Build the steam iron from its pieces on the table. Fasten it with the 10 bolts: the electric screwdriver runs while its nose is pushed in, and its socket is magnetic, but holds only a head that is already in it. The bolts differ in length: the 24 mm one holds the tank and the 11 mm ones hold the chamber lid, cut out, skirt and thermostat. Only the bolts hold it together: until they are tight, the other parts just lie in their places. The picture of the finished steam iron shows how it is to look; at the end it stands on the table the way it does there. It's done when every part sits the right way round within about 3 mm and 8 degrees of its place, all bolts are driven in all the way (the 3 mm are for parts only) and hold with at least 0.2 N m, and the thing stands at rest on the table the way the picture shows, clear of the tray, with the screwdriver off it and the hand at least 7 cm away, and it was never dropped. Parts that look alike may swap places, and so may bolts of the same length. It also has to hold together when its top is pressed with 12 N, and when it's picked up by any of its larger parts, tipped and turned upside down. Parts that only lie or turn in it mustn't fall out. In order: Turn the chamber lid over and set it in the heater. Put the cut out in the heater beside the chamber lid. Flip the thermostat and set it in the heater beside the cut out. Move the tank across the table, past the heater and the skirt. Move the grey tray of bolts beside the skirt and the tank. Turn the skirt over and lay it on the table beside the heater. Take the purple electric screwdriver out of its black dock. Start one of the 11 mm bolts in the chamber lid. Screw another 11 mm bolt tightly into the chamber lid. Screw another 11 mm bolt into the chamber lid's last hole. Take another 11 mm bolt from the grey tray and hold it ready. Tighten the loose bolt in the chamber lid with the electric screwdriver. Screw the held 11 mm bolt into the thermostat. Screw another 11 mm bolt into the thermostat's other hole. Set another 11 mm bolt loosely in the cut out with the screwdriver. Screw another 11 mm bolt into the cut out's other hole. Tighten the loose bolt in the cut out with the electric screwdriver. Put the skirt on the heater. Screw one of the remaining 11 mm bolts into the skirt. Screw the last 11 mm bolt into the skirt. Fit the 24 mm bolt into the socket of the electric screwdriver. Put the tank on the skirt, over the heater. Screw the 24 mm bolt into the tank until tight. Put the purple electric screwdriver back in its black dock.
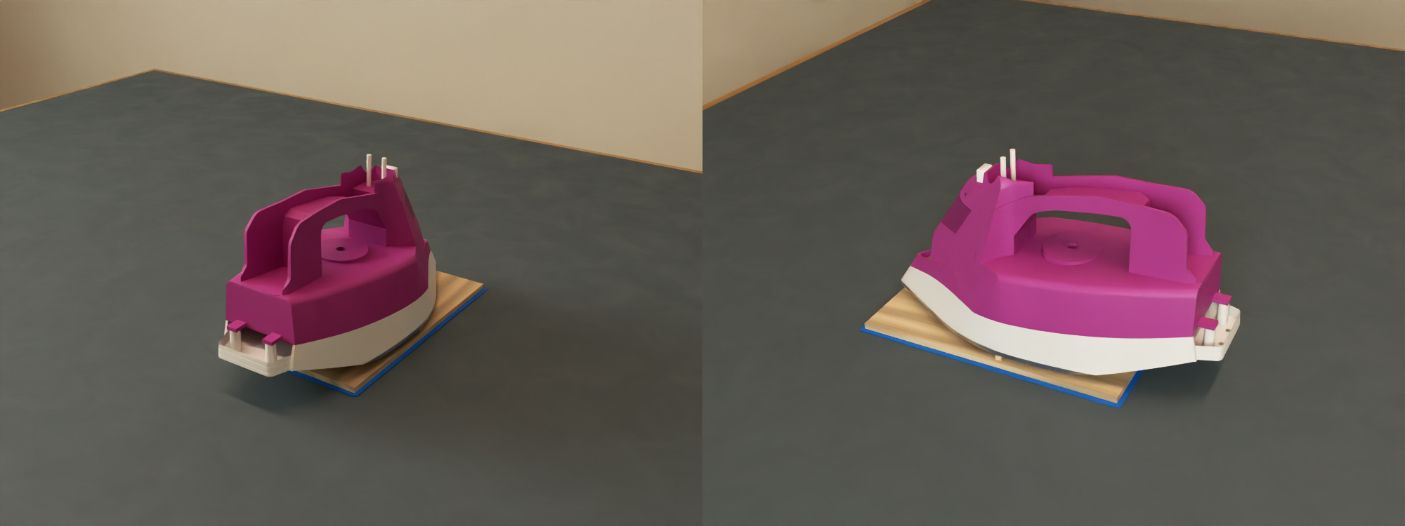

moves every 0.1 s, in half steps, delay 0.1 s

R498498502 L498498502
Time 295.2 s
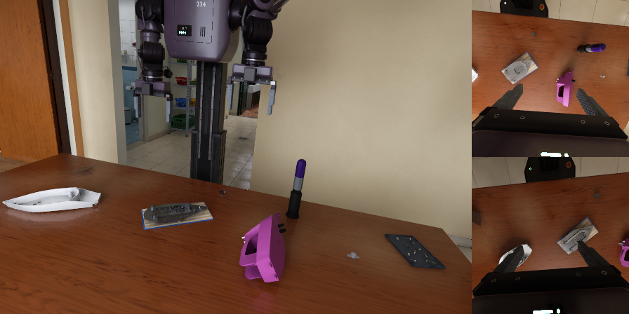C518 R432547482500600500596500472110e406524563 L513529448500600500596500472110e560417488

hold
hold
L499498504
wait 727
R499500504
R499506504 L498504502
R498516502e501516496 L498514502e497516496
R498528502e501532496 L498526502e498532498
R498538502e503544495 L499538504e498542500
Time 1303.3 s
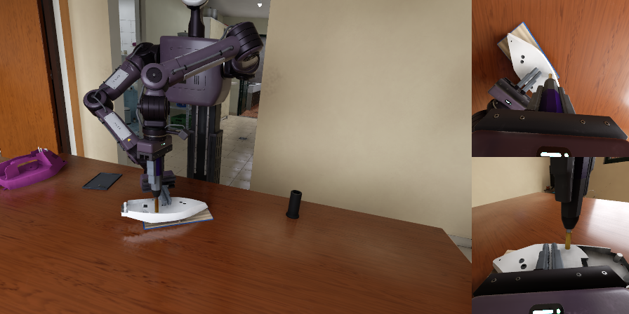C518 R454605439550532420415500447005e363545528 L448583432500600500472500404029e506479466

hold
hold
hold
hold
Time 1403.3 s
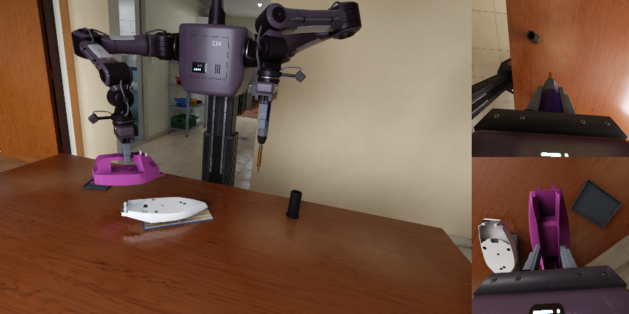C518 R412584474502600504447497585036e361489521 L525539447500600500472500404029e584455488

R595486483496516501500e558486436
R589490486496514501500
R581488485496514501500e559490446
R566490493498512500500e554484454
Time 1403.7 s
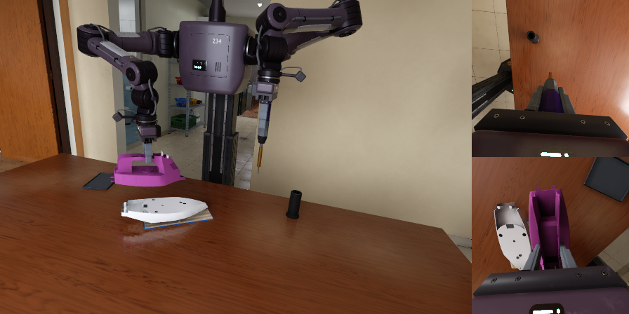C518 R432582470501600501458499591036e372486508 L525539447500600500472500404029e584454488

R546488494498508500500
R524492497
R506498503
hold
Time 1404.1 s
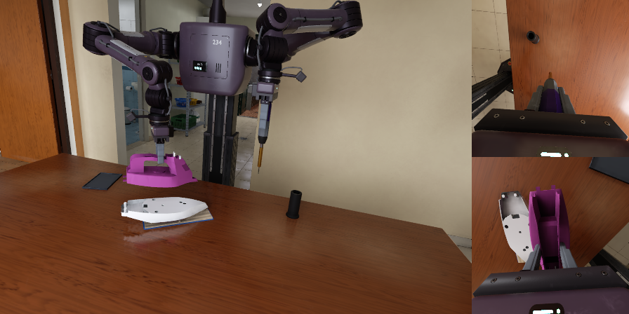C518 R441581468501600501462500593036e381484501 L525539447500600500472500404029e584454488

hold
hold
hold
hold
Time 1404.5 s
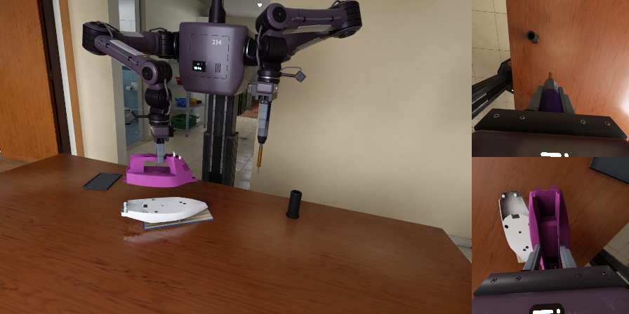C518 R441581468501600501462500593036e381484501 L525539447500600500472500404029e584454488

hold
hold
hold
hold
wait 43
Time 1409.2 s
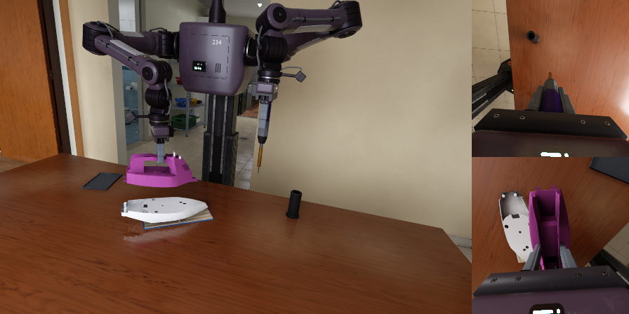C518 R441581468501600501462500593036e381484501 L525539447500600500472500404029e584454488

hold
hold
hold
hold
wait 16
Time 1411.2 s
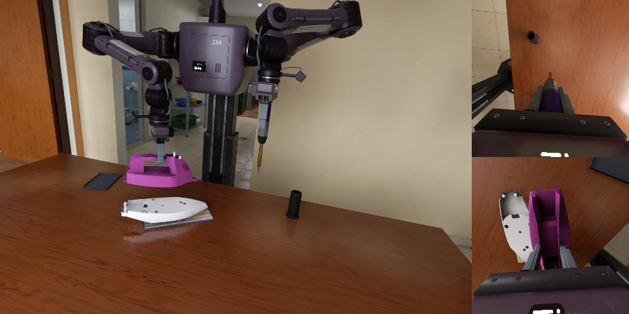C518 R441581468501600501462500593036e381484501 L525539447500600500472500404029e584454488

hold
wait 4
R501498496500500502500
R507500479
R515502462500500502500e539496477
